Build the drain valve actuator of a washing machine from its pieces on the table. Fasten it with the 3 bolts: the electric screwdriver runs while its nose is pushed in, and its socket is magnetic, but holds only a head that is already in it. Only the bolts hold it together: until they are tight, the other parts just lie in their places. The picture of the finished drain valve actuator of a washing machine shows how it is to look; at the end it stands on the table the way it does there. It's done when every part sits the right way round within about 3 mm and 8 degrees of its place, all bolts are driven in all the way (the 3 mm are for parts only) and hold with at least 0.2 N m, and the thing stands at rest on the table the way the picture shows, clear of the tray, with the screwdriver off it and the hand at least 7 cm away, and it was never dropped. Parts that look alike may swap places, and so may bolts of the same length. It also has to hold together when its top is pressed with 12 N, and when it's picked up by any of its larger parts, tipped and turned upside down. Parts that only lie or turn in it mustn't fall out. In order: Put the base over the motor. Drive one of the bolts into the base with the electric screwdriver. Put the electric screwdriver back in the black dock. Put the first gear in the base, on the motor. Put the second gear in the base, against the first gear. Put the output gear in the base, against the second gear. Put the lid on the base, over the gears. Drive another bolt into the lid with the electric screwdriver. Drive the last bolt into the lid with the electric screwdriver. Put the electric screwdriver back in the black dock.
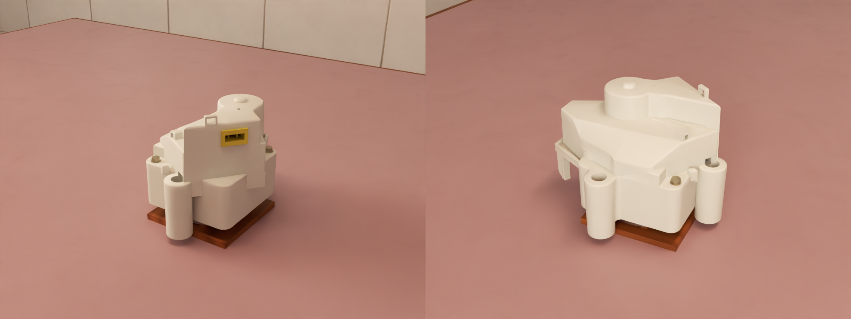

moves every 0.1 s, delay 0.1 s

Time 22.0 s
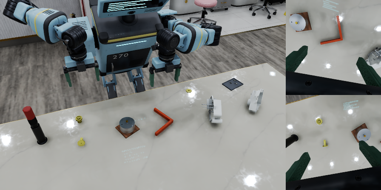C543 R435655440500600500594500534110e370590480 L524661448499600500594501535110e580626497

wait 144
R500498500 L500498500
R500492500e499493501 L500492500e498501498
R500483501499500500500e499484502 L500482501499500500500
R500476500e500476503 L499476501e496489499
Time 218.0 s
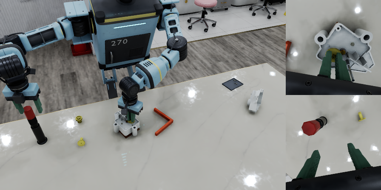C543 R388664403500600500600500506063e352628469 L485712435501600500411501546010e541639486

L500498501500499500500
L500499501500492500500
L501499501500483500500
L500500501500472500500
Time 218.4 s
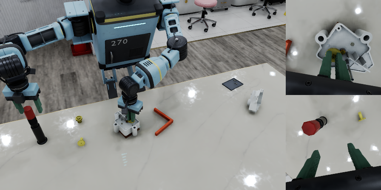C543 R388664403500600500600500506063e352628469 L485711435501600499409501541010e541638486

L500500501500463500500
L500500501500459500500
L500500501500457500500
L500500501500457500500
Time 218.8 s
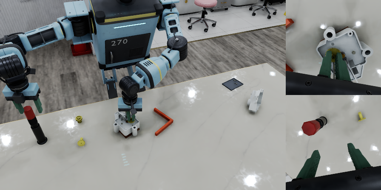C543 R388664403500600500600500506063e352628469 L485711435501600499400501492010e541639486

L500500501500456500500
L500500501500457500500
L500500501500459500500
L500500501500467500500
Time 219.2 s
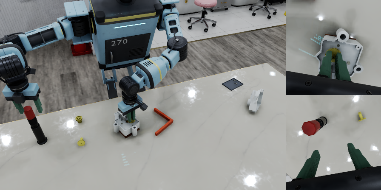C543 R388664403500600500600500506063e352628469 L485711435501600500426500433010e541639486

L500500501500478500500
L500500501500489500500
hold
hold
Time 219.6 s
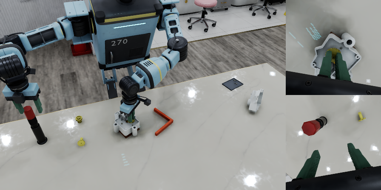C543 R388664403500600500600500506063e352628469 L485711435501600499454500411010e541640486

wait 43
L500500501501501500500
L501500501501502500500
L501501501501503500500
L501502501
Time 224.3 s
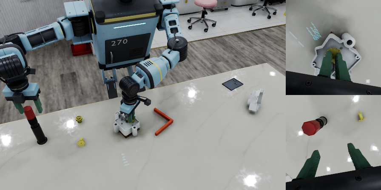C543 R388664403500600500600500506063e352628469 L485711435501600500454500411010e541640486

L501503501501501500500
L500503502501500500500
L500503502
L499502502
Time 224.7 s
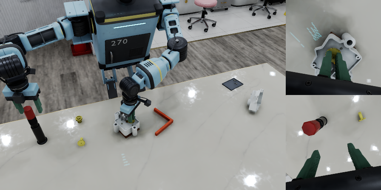C543 R388664403500600500600500506063e352628469 L485712435500600501453501412010e541640486

L498502501501500500500
hold
L499502500500500500500
L500502499500500500500
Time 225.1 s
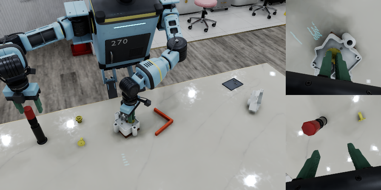C543 R388664403500600500600500506063e352628469 L485712435500600501454501411010e541640486

hold
L501502500500499500500
L501503501
L500503502
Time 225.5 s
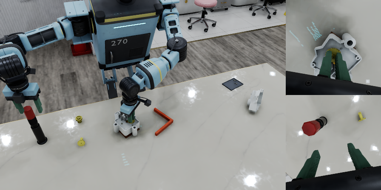C543 R388664403500600500600500506063e352628469 L485712435500600501455501411010e541640486

L499502502
L498501502501500500500
L498500501
L498500501500500500500
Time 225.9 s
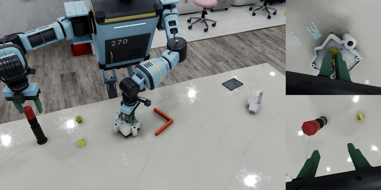C543 R388664403500600500600500506063e352628469 L485713435500600501456501410010e541641486

L498500500
L499500499500500501500
L500500499501499501500
L500500500
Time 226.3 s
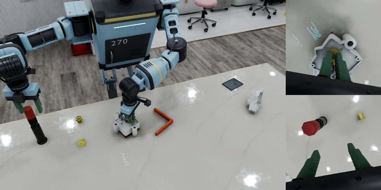C543 R388664403500600500600500506063e352628469 L485713435500600501457501410010e540641486

L501500501
L501500501499502500500
L501501501500503500500
hold
